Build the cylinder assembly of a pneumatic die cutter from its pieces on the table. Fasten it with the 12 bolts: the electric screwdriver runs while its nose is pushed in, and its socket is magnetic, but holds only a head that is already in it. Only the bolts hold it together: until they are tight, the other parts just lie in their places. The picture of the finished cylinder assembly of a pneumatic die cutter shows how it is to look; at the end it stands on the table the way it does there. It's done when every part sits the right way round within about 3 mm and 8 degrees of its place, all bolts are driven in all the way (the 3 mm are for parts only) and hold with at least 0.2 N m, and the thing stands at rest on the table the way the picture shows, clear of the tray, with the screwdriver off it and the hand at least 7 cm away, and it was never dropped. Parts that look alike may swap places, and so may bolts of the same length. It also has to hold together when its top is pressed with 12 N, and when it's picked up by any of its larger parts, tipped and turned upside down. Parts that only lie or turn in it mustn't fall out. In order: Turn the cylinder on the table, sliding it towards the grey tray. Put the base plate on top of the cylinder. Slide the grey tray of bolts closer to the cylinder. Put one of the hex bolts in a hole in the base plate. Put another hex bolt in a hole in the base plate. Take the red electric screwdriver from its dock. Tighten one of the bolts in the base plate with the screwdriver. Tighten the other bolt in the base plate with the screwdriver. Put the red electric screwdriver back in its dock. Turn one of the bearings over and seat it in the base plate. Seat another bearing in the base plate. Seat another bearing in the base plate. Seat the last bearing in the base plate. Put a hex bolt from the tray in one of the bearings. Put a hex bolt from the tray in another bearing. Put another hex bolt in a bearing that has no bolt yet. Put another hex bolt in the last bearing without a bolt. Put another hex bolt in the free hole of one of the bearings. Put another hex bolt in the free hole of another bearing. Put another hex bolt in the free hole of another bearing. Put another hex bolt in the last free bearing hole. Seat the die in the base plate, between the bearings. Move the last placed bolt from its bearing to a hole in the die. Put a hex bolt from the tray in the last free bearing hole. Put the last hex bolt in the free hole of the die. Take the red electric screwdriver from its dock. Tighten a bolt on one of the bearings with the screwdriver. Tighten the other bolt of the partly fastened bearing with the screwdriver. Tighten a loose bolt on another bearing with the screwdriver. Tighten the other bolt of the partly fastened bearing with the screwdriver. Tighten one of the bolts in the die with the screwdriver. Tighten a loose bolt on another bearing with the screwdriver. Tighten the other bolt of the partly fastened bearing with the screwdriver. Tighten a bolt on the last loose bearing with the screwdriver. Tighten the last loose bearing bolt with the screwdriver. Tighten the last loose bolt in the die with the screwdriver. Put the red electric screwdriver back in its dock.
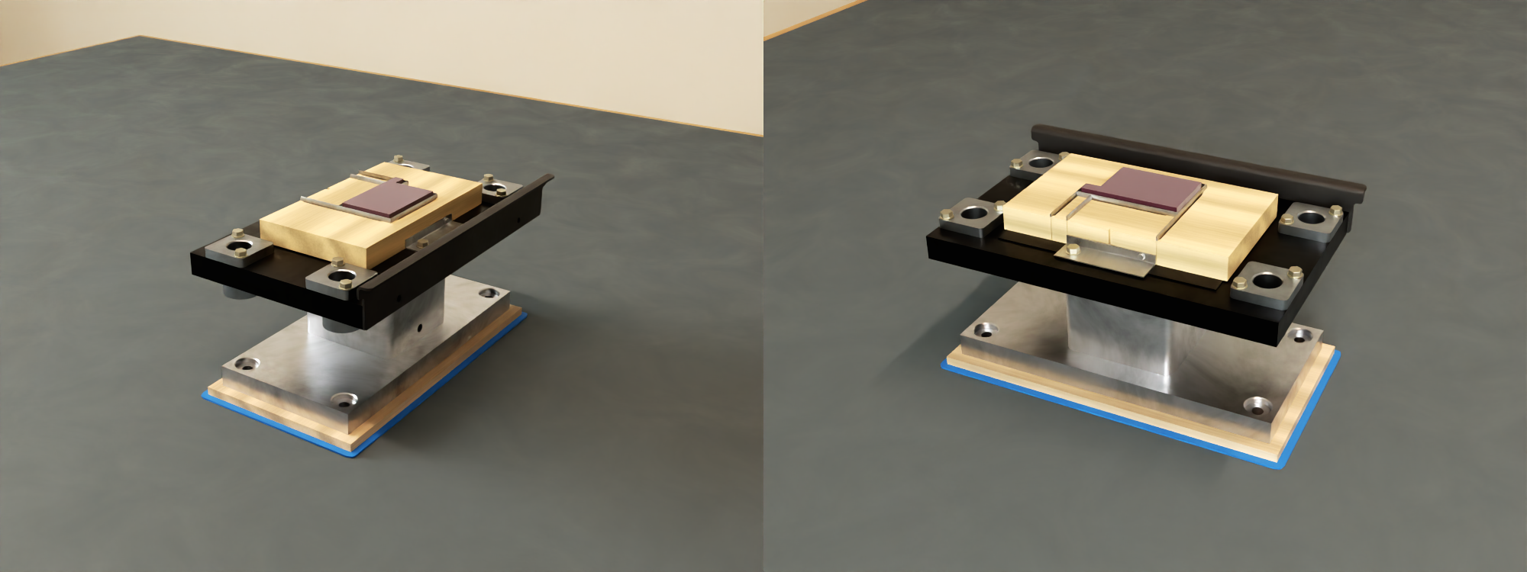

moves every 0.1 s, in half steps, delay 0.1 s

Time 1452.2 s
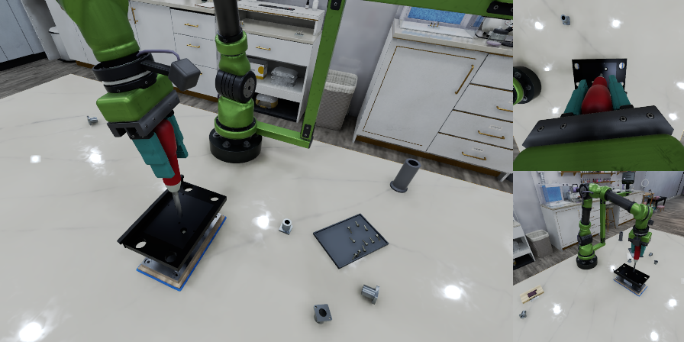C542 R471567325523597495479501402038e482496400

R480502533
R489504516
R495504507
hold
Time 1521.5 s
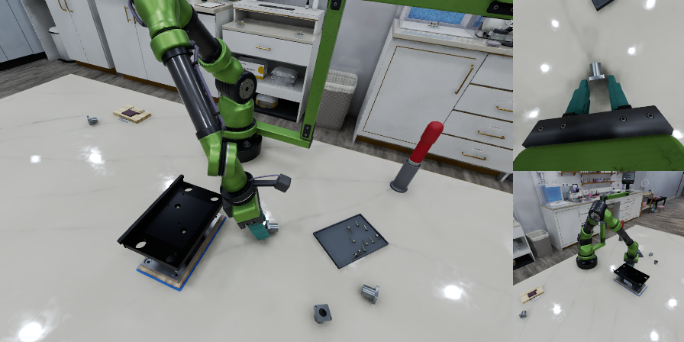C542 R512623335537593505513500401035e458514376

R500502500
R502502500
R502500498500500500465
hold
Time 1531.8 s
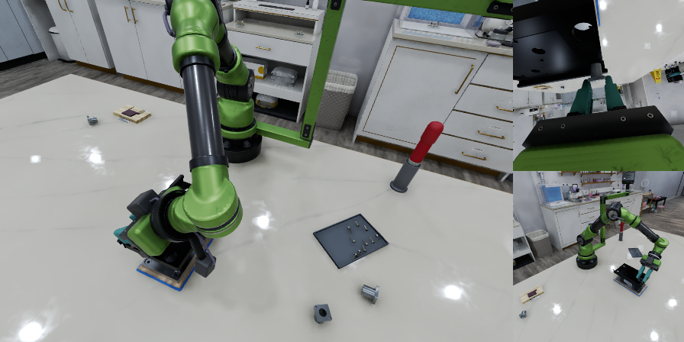C542 R451595313428564528464500407025e479518362

R502504498
R500504500
R500504500500502502500
R500502500501502504500
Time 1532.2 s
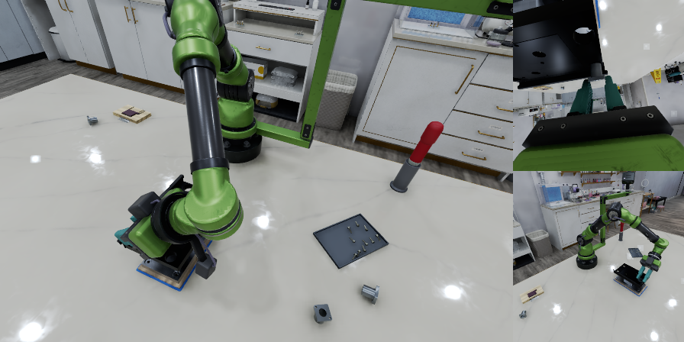C542 R451596313428564528463500407025e479518361

R500500500503500507500
R500500502505500509500
R502500500506500513500
R504500501506500513500
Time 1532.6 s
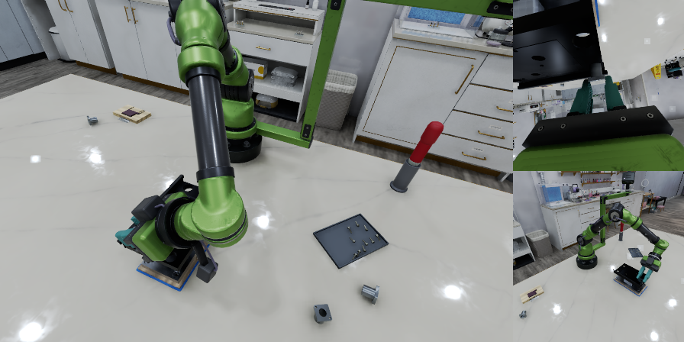C542 R452596312425559530463500407025e481519359

R504502501506500511500
R502504500505500509500
R502508502503500507500
R502510502
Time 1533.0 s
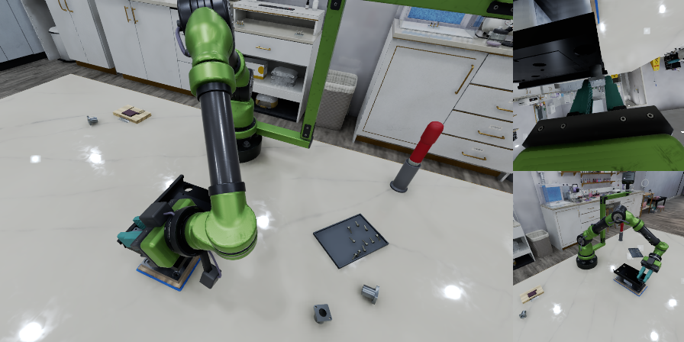C542 R452597312420551531463500407025e484522357

R502510502
R502510502
R500510502
R500510500
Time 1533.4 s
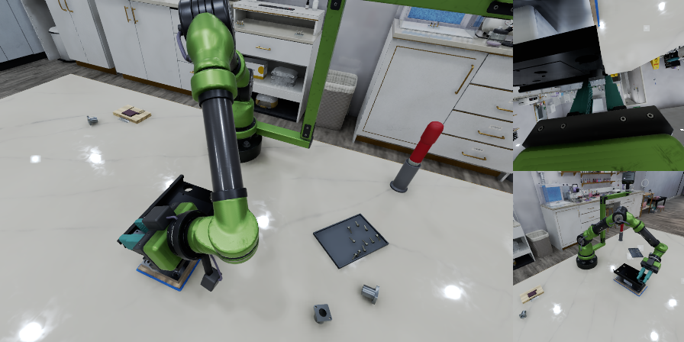C542 R452598312419551531464499407025e484523356

R500514500
R500500500500500500500
hold
R498496502500500498500
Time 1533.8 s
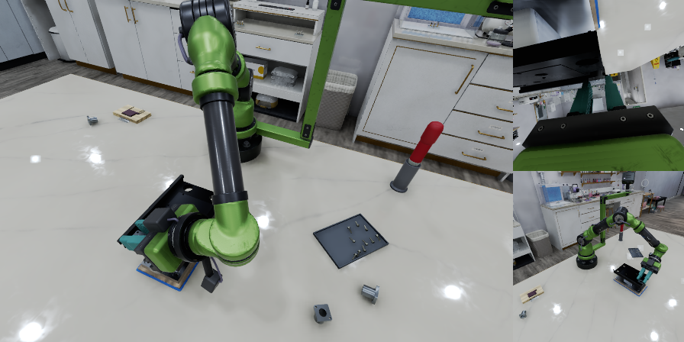C542 R453598312419550532463499407025e485524355

hold
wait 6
R500500500
R500502500
hold
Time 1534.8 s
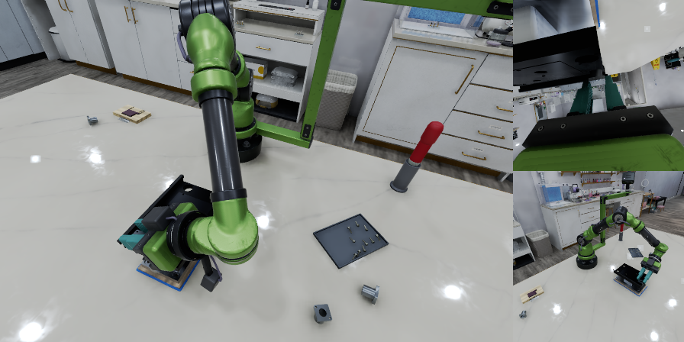C542 R453598312420551531463500407025e485523356

R500504500
hold
R502504500
R502504502
hold
R500502502
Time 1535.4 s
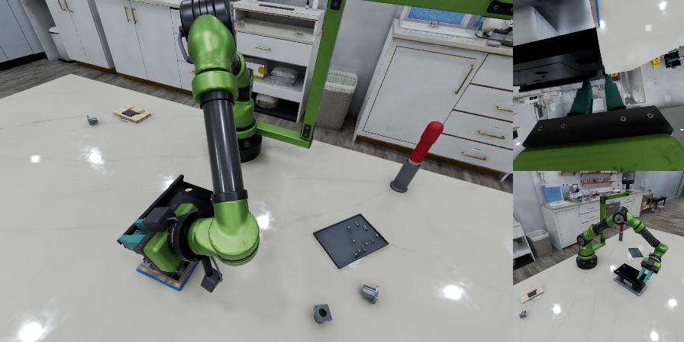C542 R453598312419550531463500407025e485524355

R498504502
hold
R498502502502500500500
R498502500
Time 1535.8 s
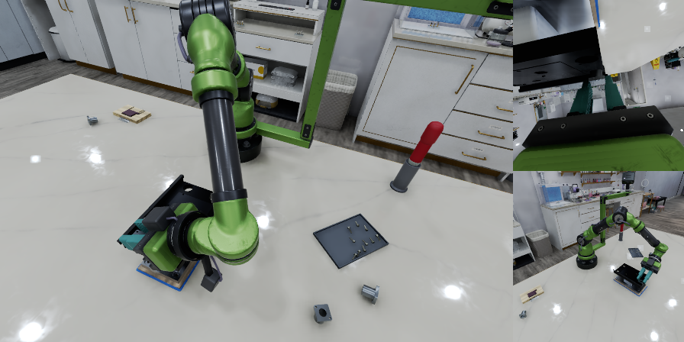C542 R453598312420550531463500407025e485524355

hold
R500504500
hold
hold
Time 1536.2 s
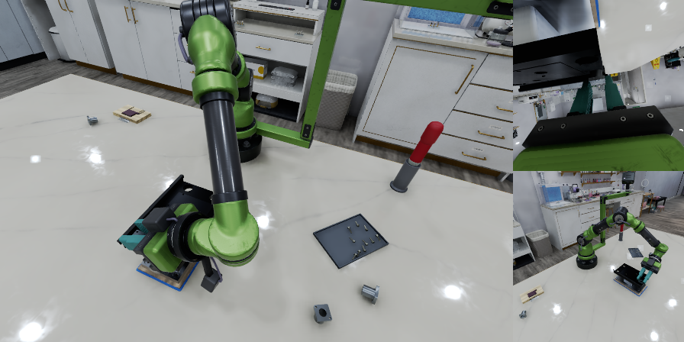C542 R453598312419550532463500407025e485524355

R500502502500500500500
hold
hold
hold
Re560494502
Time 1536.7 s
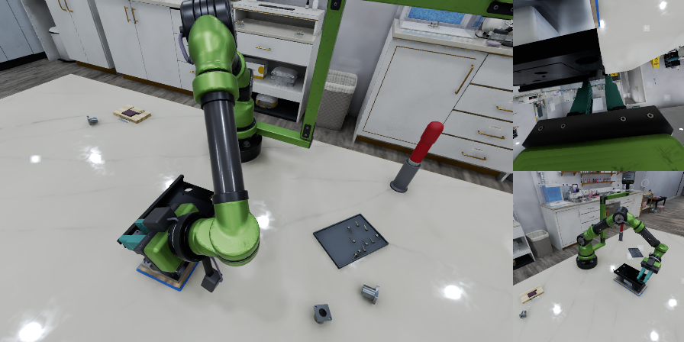C542 R453598312419550532464500407025e485524355

hold
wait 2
R498506502
hold
R500510502
